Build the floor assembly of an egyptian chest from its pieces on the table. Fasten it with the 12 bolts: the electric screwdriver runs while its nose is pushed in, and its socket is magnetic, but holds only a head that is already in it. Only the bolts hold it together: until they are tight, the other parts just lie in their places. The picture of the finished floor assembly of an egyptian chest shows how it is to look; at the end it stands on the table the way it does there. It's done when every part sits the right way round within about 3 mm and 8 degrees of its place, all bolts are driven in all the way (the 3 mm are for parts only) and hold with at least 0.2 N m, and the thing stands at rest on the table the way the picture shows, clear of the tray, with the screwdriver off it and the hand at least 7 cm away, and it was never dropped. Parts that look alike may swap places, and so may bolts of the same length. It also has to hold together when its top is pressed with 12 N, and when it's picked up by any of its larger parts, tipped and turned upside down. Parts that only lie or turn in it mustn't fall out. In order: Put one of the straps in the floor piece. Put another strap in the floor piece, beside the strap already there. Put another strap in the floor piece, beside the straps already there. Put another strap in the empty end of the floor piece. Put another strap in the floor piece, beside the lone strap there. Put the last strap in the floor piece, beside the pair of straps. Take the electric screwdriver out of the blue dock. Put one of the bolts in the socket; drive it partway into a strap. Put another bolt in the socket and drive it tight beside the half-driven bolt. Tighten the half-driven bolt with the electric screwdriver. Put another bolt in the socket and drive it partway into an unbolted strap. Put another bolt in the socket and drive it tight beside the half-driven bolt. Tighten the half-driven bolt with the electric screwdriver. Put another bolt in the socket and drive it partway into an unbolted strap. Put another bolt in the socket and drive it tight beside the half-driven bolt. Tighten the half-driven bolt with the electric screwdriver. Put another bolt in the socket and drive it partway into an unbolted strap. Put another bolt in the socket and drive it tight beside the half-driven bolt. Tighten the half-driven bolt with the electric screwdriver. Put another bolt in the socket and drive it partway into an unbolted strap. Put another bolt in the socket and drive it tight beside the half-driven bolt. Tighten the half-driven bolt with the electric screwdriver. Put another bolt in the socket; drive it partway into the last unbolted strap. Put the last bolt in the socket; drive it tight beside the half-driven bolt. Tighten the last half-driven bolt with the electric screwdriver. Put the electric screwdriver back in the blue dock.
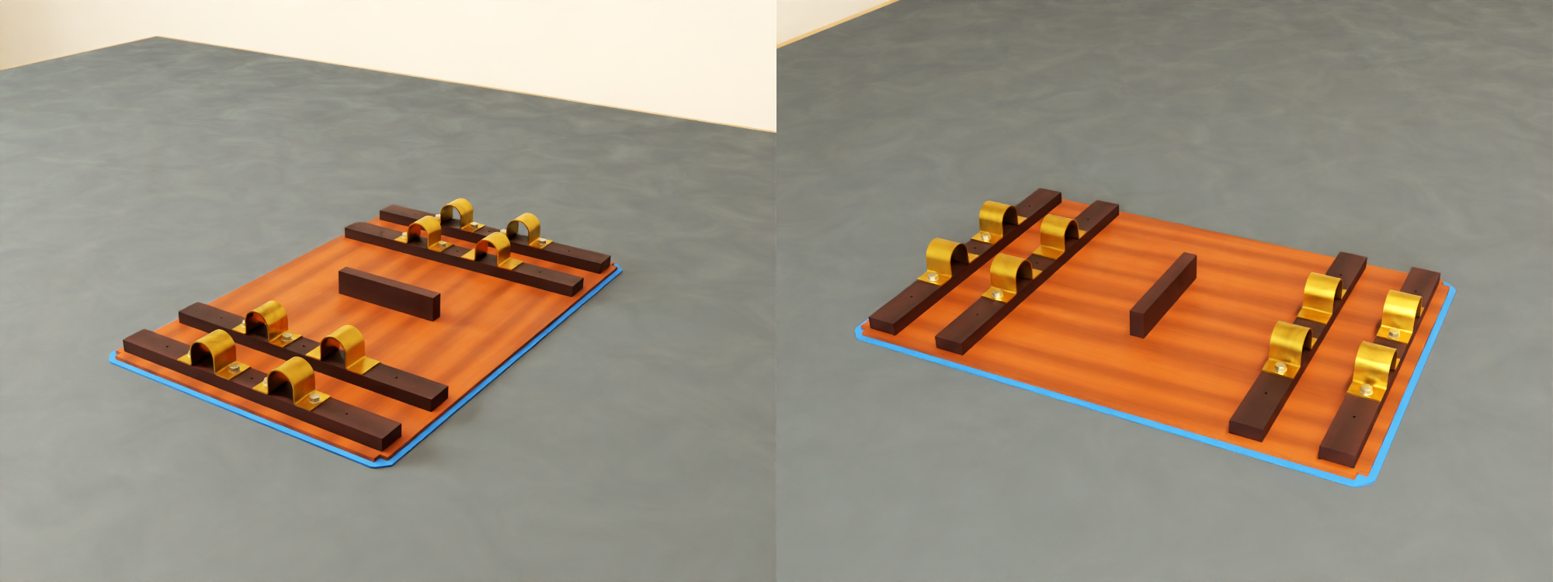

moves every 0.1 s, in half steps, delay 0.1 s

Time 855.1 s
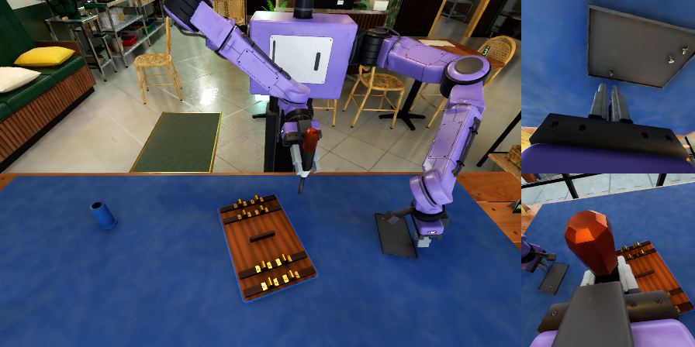C543 R532604363515553416402500482035e458524421 L621652344527596495518500598010e639560414

L517482497505500534500
L513486499505500528500
L507490499503500520500
hold
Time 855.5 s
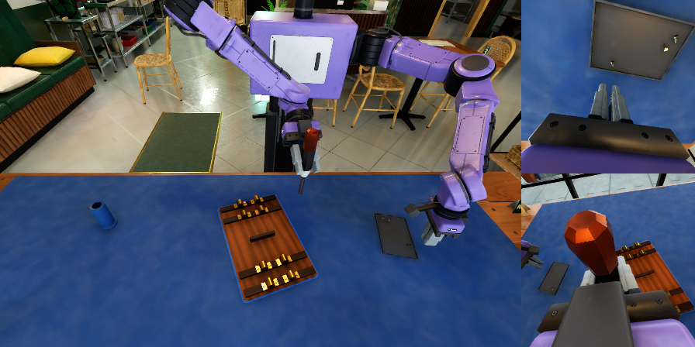C543 R532604363515553416402500482035e458524421 L624650344510599498518500598010e643560417

hold
L500498500
hold
hold
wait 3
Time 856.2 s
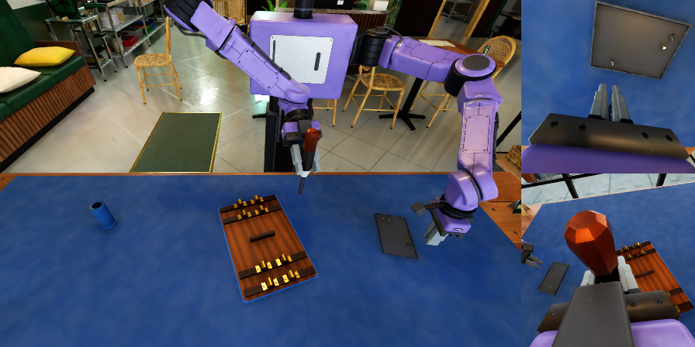C543 R532604363515553416402500482035e458524421 L624649343506600499518500598010e644560418

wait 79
L499500501500496500500
L496500504500482500500
L494500508499464501500
L490498510497446503500
L489498511496432504500
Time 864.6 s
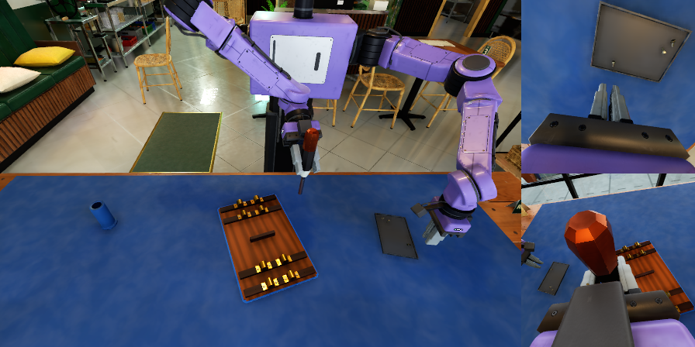C543 R532604362515553416402500482035e458524421 L623650344506600499506501600010e644560418

L486498514494424506500
L486498514494422506500
L486498514494422506500
L484498513496422504500
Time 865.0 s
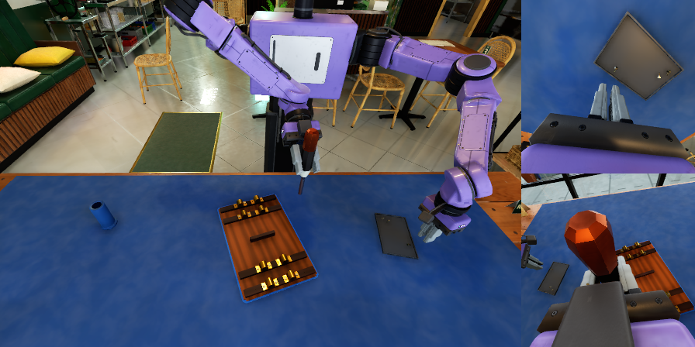C543 R532604363515553416402500482035e458524421 L621649347503600498462503593010e646561420

L484500513496422504500
L484500513496422504500
L486500514497422506500
L486498514497422506500e511510511
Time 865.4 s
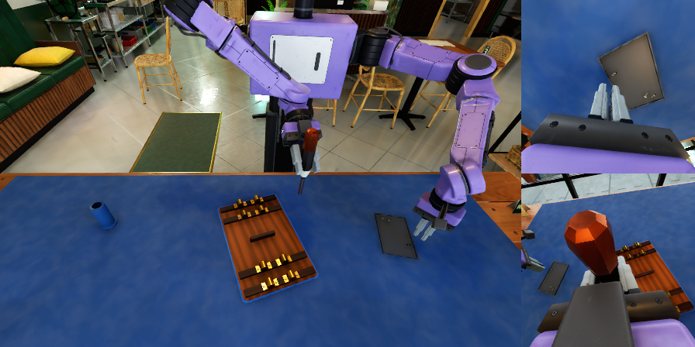C543 R532604363515553416402500482035e458524421 L618649349502600497425504566010e647561421

L486498514497422506500
L484498513497422506500
L484496513499422507500
L486496514499422507500
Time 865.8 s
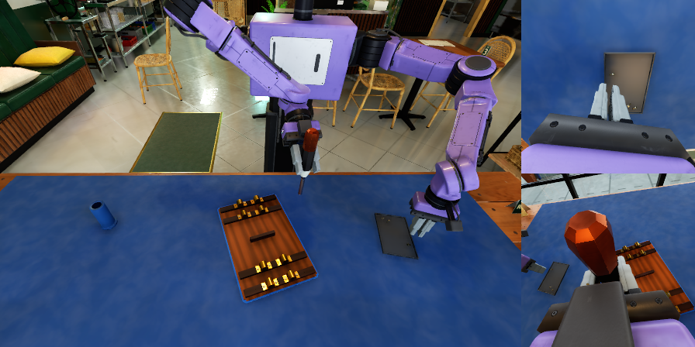C543 R532603362515553416402500482035e457524421 L615649352500600495403502525010e649562423

L486498514499422507500
L486498514500422506500
L486500514500422506500
L486500514500422506500
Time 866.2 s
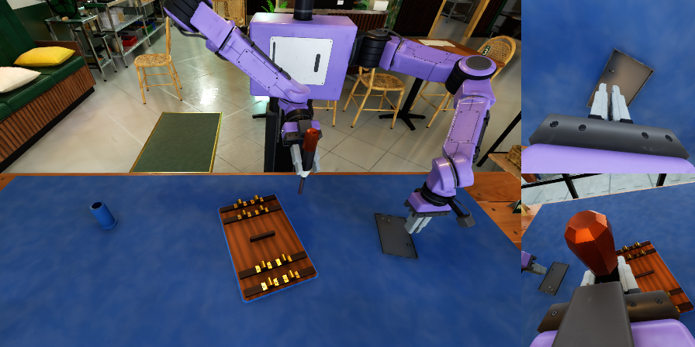C543 R532604363515553416402500482035e457524421 L612649354499600495402498479010e650563425

L486500514500422508500
L484498513500422508500
L487498513501422507500
L486498514501422507500
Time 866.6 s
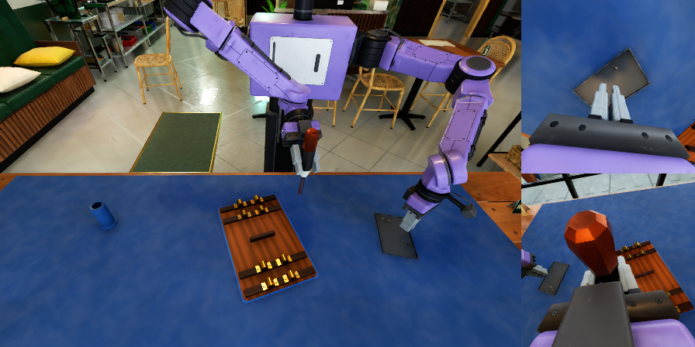C543 R532604363515553416402500482035e457524421 L609649356497600494422494438010e652564426

L486498514501422507500
L484498513503422509500e507512510
L486498514503422509500
L486498514503422509500
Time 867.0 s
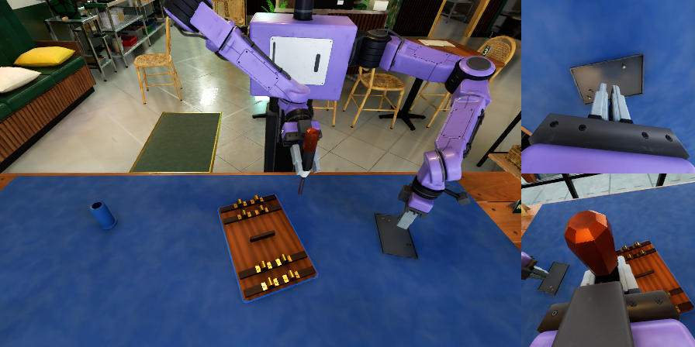C543 R532604363515553416402500482035e457524421 L606648358496600493458492409010e653565428

L486498514503422509500
L486498514503422509500
L484500515506422509500
L486498514506422509500
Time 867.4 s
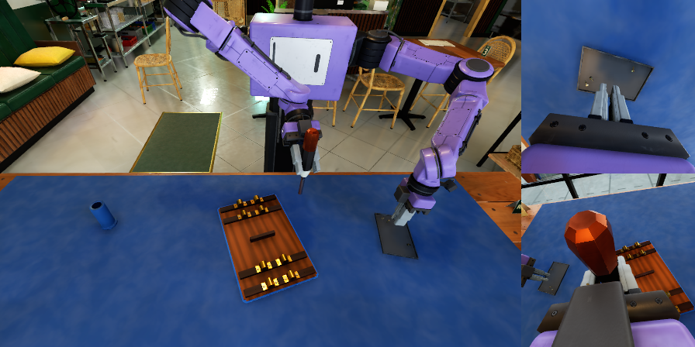C543 R532604363515553416402500482035e457524421 L604648359494600492504493400010e654566429

L484498513506422509500
L487500513506424509500
L487506513506432509500
L490516510504444507500
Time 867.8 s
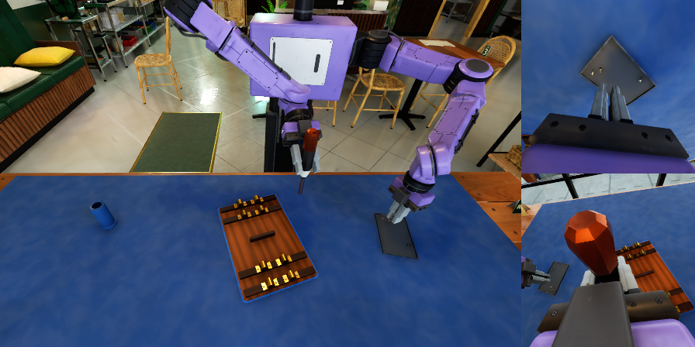C543 R532604363515553416402500482035e457524421 L601648361493599493548497412010e655567430

L494528506501464504500
L497536503500480503500
L499534501
L500524500500498500500
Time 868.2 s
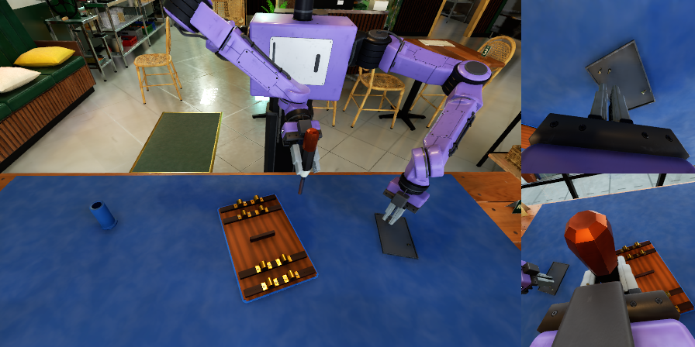C543 R532604363515553416402500482035e457524421 L600653362492599492565500424010e654569430

L501514501
hold
hold
hold
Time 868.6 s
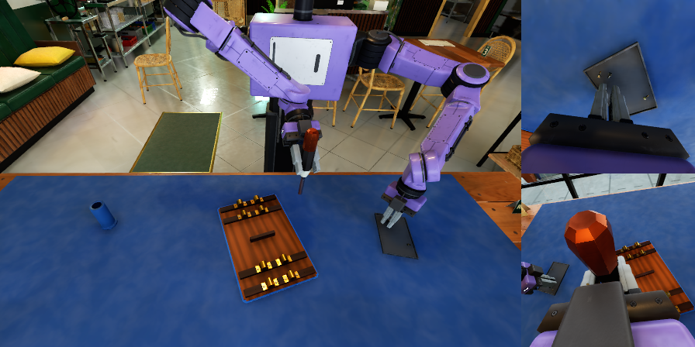C543 R532604363515553416402500482035e457524421 L600655362492599492565500424010e654569430

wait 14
L501500504500502500500
L504502507
L506504509500504500500
L506504509
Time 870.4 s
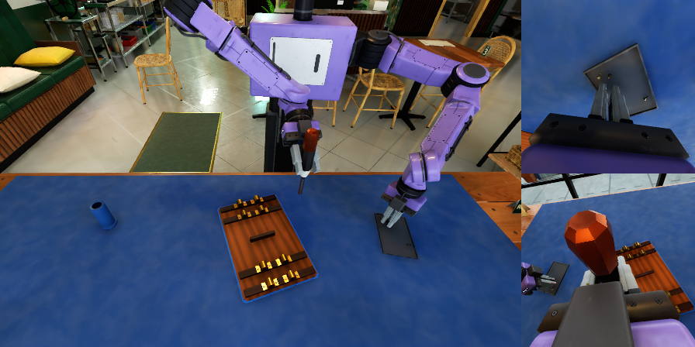C543 R532604363515553416402500482035e457524421 L601656362492599492565500424010e654569430

L504506507
L503508506
L501510504
L501510501
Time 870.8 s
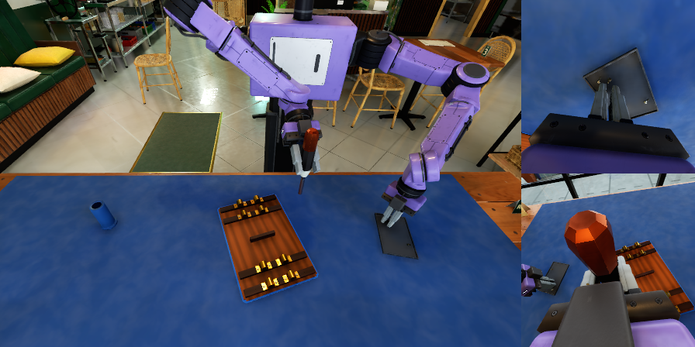C543 R532604363515553416402500482035e457524421 L602657363491599492564500423010e655569431

L499510501
L499508501
hold
hold
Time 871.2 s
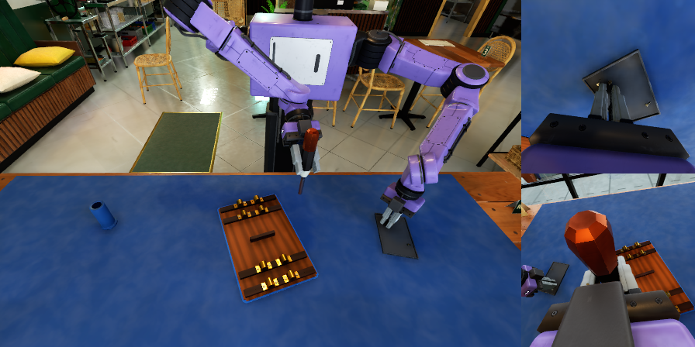C543 R532604363515553416402500482035e457524421 L602659363491599493564500423010e654570430

hold
L500500500500500500497
hold
hold
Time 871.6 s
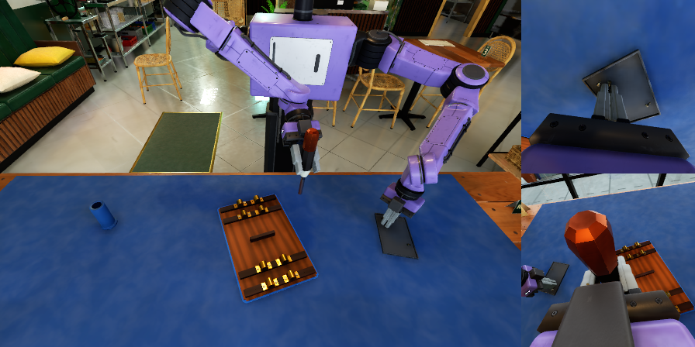C543 R532604363515553416402500482035e457524421 L602659363491599493564500423004e654570430

hold
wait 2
L501498501
hold
L503498503
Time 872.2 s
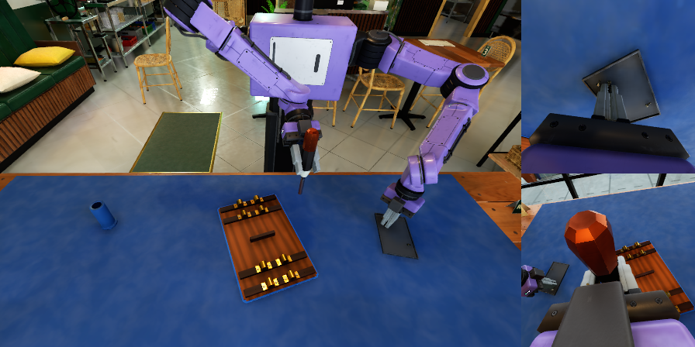C543 R532604363515553416402500482035e457524421 L602659363491599493564500423004e654570430

L503500503
L504500504
L504500504
L504500504
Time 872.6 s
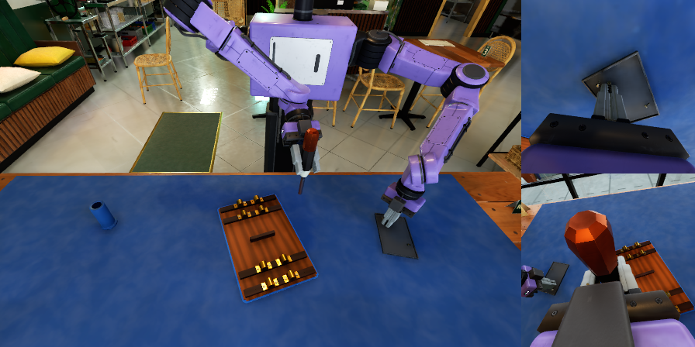C543 R532604363515553416402500482035e457524421 L602659364491599493564500423004e655570431

hold
L500502503
L499504501
L499506501
